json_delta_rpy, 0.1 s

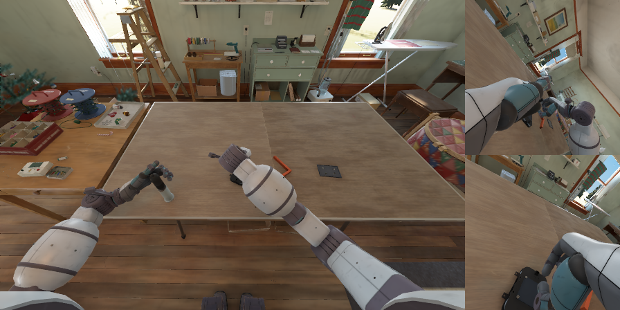R 625 -44 840, 3 -3 -100, 88 -47 4, 3, tips 24 41 134, 27 75 136, 8 54 93. L 461 274 940, -26 -96 8, -96 27 8, 0, tips 83 -118 99, 33 -101 130, 7 -105 137. Base. Head 0 50. Camera 160 0 1493, 64 0 -77, 0 -100 0

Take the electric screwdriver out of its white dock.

{"right": {"grip": 0.02}, "left": {"position": {"x": -1.9, "y": 0.5, "z": -0.1}}}
